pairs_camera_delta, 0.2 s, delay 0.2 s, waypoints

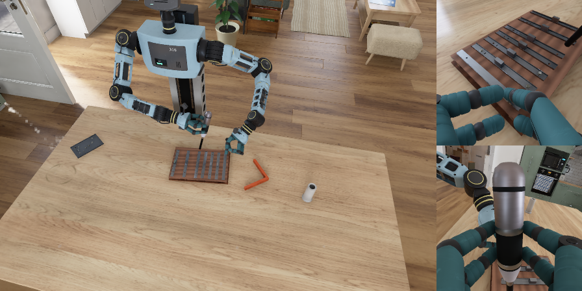R -65 -91 1343, 96 29 -2, -19 57 -80, 25, tips 18 -21 131, 19 21 130, -19 21 130, -19 -21 130. L 46 33 1414, -64 75 13, -61 -61 50, 0, tips 1 -1 132, 19 -13 105, -19 -13 106, -19 13 106. Base. Camera 1166, -1 -64 -77

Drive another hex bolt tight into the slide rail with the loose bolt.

R: position x=-58 y=+16 z=-11 rotation rx=+9.5 ry=-3.8 rz=+5.3 grip=-14 thumb thumb_x=+0 thumb_y=+19 thumb_z=-7 index index_x=-1 index_y=-30 index_z=-15 middle middle_x=-1 middle_y=-32 middle_z=-16 ring ring_x=-1 ring_y=+31 ring_z=-16 | L: position x=+0 y=+0 z=+0 rotation rx=-0.1 ry=-0.2 rz=+0.1 index index_x=+0 index_y=+0 index_z=+0 middle middle_x=+0 middle_y=+0 middle_z=+0 ring ring_x=+0 ring_y=+0 ring_z=+0 | base forward=+0 left=+0 turn_left=+0.0
